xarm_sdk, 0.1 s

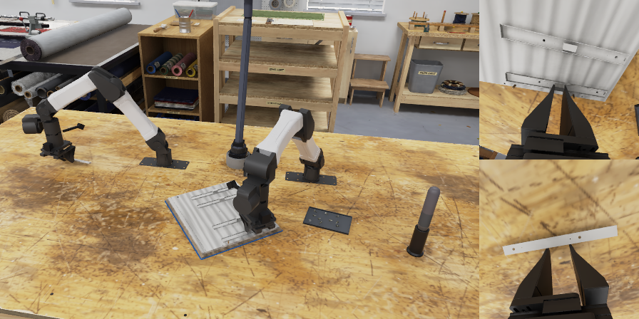R 136 -682 18, -1 0 -100, 15 99 0, 35. L 446 110 35, 0 0 -100, -61 79 0, 17. Camera 1373 222 798, -86 -14 -49, -17 99 2
right.set_servo_cartesian([136.3, -681.7, 18.0, -179.9, -0.4, 171.5])
right.set_gripper_position(402)
left.set_servo_cartesian([446.5, 109.9, 34.7, 180.0, -0.3, -142.1])
left.set_gripper_position(188)

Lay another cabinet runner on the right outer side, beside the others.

right.set_servo_cartesian([128.2, -680.8, 20.7, -179.9, -0.4, 171.5])
right.set_gripper_position(400)
left.set_servo_cartesian([446.5, 109.9, 34.8, 179.9, -0.3, -142.1])
left.set_gripper_position(153)
